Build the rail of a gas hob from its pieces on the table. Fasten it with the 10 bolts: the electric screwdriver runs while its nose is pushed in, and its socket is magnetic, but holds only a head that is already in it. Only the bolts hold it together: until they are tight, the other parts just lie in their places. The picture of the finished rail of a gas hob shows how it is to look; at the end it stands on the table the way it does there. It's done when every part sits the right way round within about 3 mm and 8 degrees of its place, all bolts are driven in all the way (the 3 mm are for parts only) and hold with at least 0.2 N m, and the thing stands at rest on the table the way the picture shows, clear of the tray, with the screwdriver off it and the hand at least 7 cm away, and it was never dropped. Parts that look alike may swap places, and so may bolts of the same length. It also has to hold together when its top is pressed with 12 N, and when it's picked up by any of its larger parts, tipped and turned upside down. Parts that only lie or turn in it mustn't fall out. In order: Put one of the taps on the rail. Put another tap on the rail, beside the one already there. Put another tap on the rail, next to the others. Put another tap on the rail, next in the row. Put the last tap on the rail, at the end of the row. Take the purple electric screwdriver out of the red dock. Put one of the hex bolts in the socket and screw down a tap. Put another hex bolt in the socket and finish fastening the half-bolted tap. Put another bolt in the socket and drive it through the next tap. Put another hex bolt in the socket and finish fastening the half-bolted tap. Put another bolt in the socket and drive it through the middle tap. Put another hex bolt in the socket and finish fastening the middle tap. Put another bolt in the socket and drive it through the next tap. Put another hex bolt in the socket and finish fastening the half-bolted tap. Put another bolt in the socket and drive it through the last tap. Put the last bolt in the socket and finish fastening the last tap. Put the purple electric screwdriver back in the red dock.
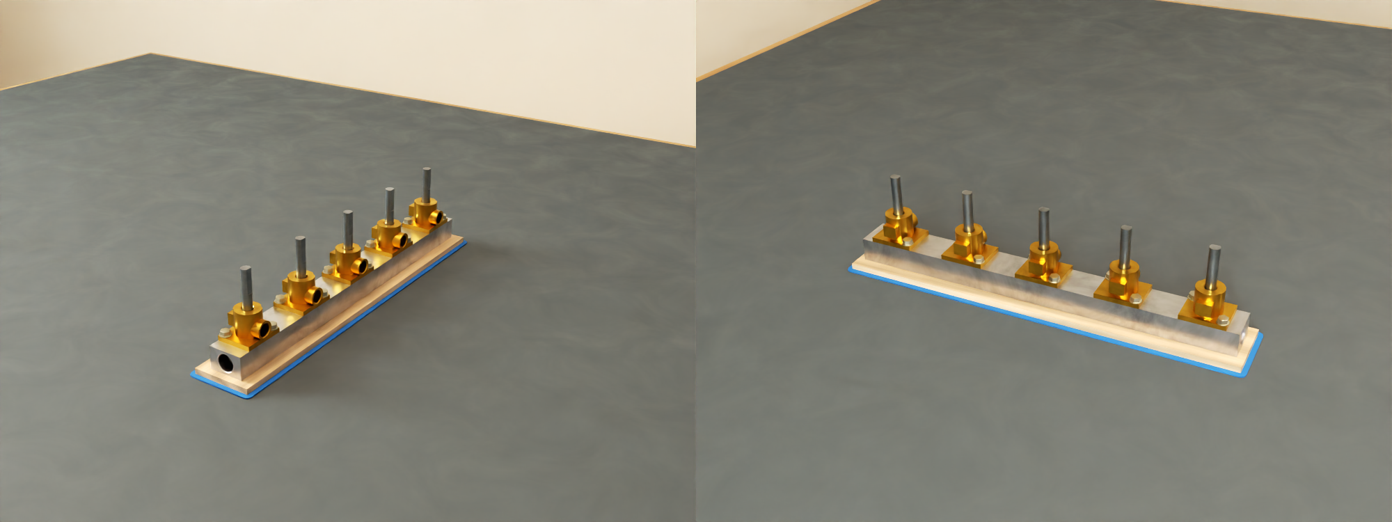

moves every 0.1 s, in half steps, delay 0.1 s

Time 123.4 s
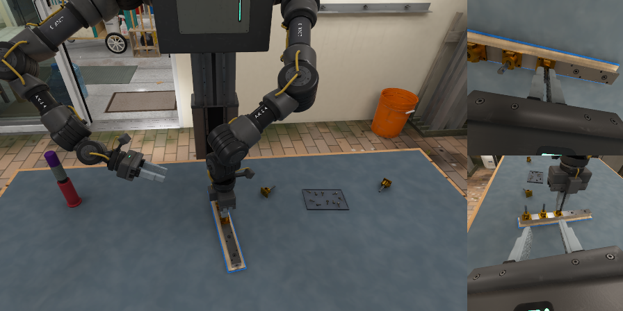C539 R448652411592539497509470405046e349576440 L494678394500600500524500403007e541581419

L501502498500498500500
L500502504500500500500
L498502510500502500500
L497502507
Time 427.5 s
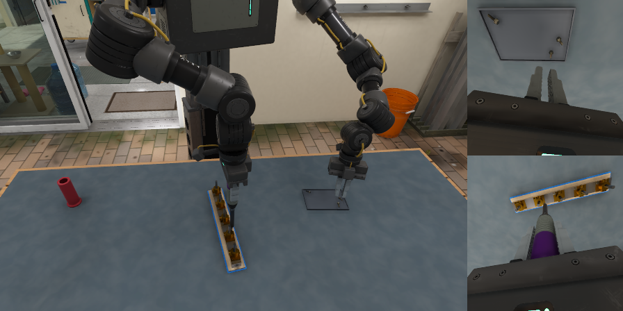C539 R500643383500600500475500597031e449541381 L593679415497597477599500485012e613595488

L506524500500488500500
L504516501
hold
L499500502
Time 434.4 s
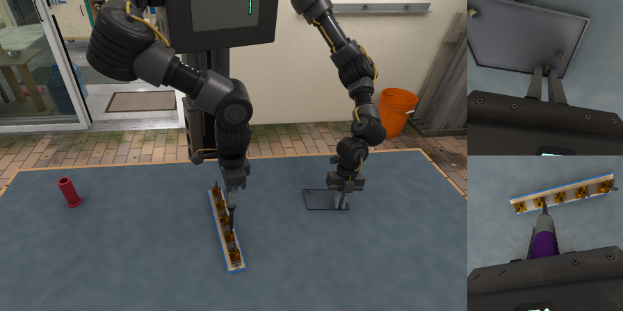C539 R499646383500600500475500597031e449542381 L594691413499597478600500495012e608598485

R507502503
R500502506
R494502504
R494500500
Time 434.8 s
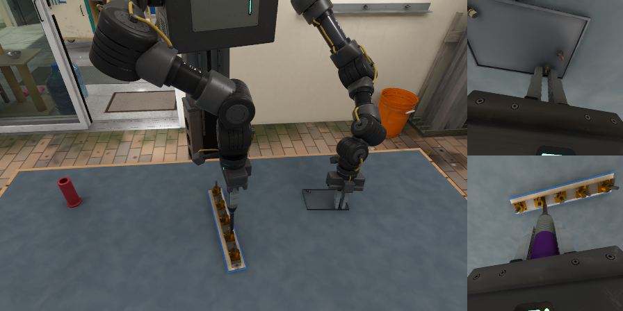C539 R500646383500600500475500597031e449543381 L594691413499597478600500495011e608598485

R499500497
R503500497
hold
hold
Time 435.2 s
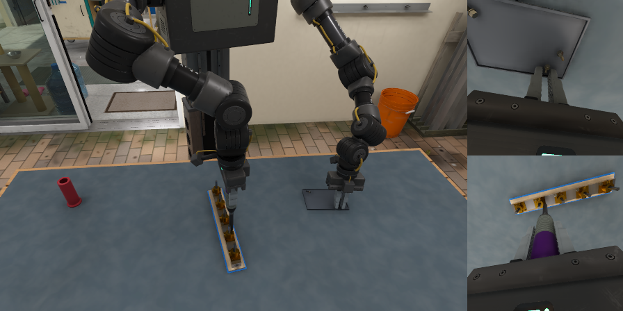C539 R500647383500600500476500597031e449543381 L594691413499597478600500495011e608598485

hold
hold
hold
hold
hold
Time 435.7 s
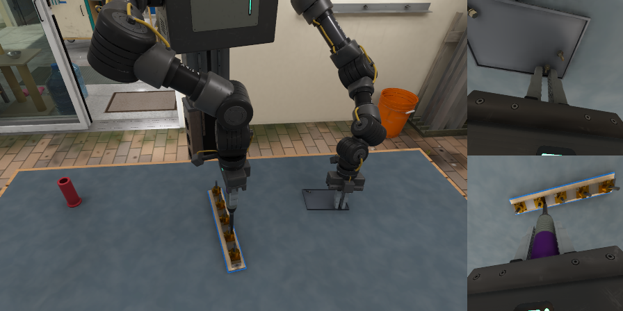C539 R500647383500600500475500597031e449543381 L594691413499597478600500495011e608598485

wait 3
L500502500500500500489
R500502500
R500506500
R500508500
R500508500
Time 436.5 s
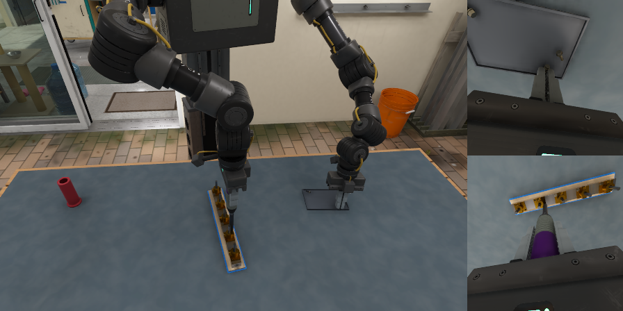C539 R500647383500600500475500597031e449543381 L594691413499597478600500495003e608598485

R500510500
R500512500
R500514500
R500516500
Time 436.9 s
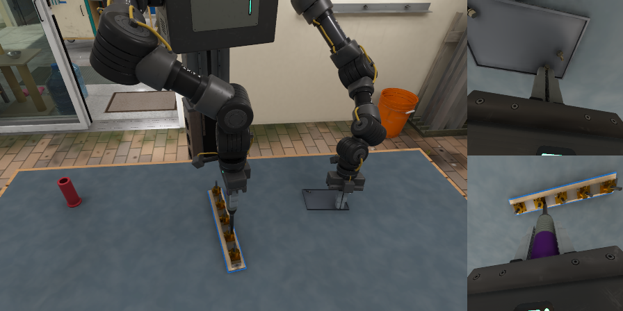C539 R500648383500600500475500597031e450544382 L594691413499597477600500495003e608598485

hold
hold
hold
hold
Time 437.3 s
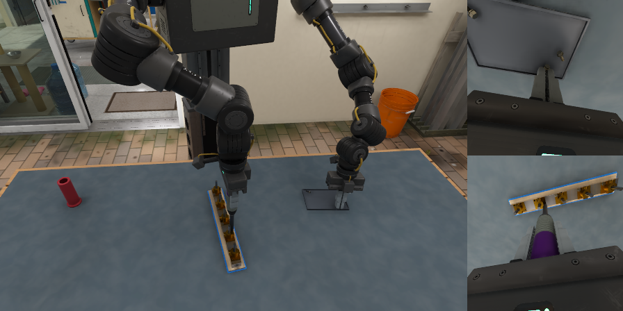C539 R500649383500600500475500597031e450545382 L594691413499597477600500495003e608598485

hold
hold
hold
hold
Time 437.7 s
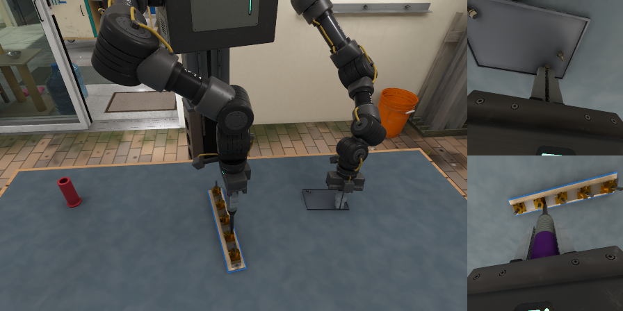C539 R500649383500600500475500597031e450545382 L594691413499597478600500495003e608598485

hold
hold
hold
hold
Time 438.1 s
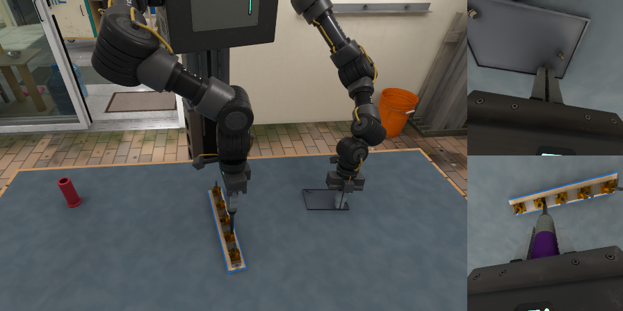C539 R500649383500600500475500597031e450545382 L594691413499597478600500495003e608598485

hold
hold
hold
hold
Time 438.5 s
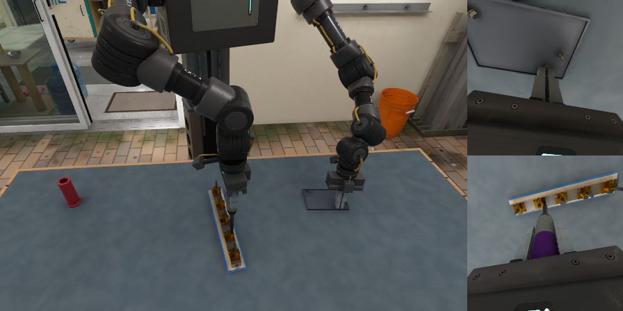C539 R500650383500600500475500597031e450545382 L594691413499597478600500495003e608598485

hold
hold
hold
hold
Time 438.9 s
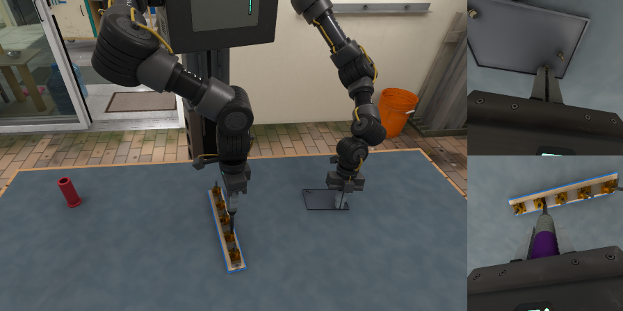C539 R500650383500600500475500597031e450545382 L594691413499597478600500495003e608598485

hold
hold
hold
hold
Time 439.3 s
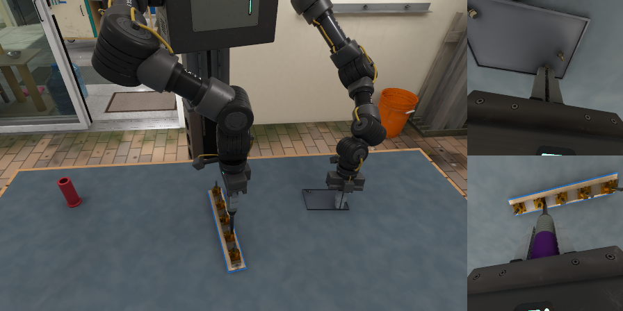C539 R500650383500600500475500597031e450545382 L594691413499597478600500495003e608598485

hold
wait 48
R500500500 L500496500
R500486500 L501480503
R501466503 L496468505500510500500
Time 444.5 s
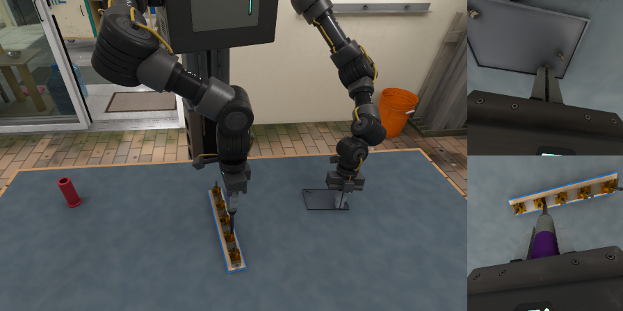C539 R500649383500600500475500597031e450545382 L594690414499597478600500495003e608598485

R502440505e494454493 L484464502499534497500
R508424512502500494500 L468472499498556495500e517482489
R515426523506500485500 L463482496496568494500
R521440529511500476500 L460488493496572494500
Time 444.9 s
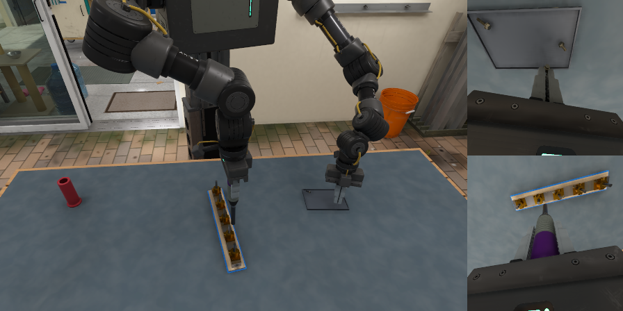C539 R502636385504600501476500597031e446536380 L589684413495597477593497464003e612595485

R524462533514500469500 L458492492494576493500
R525476531516500465500 L459490490492574493500
R525482531514500465500 L460490493490574494500
R523484528512500470500 L459490495489574496500
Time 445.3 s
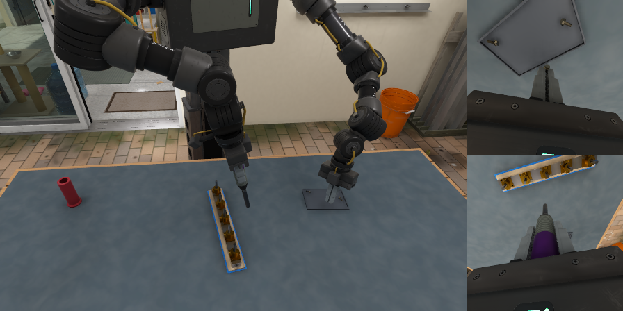C539 R506631390523597510475496597031e437536379 L582682412488597477568491427003e612593482

R520486525509500476500 L460492498487574495500
R516490519507500481500 L459492495486572492500
R512492513506500485500 L460492493484572492500
R508494507504500491500 L459490490483574494500
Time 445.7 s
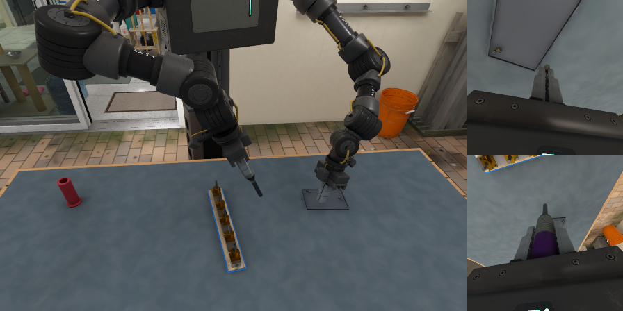C539 R510628395538591516474494596031e426541379 L573680411480595476518480404003e612590478

L460490493483574494500e500480477
R499496502501500498500 L459490495481572493500
L459490495479572492500
L458490492477572493500
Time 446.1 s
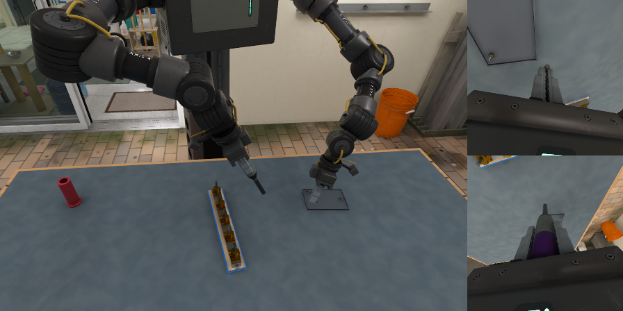C539 R510628395540590517474494596031e425542379 L566679409474594476475470408003e612587475

L458490492477570493500
L460492493475570493500
L460492493474570494500
L460490493472570494500
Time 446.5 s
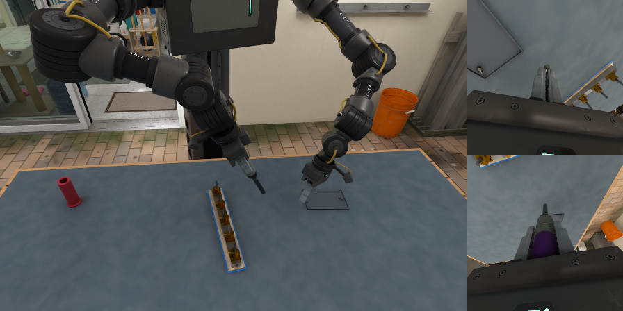C539 R510628395540590517474494596031e425542379 L557677408465591476430458442003e611584470

L460490493471568493500
L459490495469568492500
L459490495469568492500
L459490495469566492500e489482474
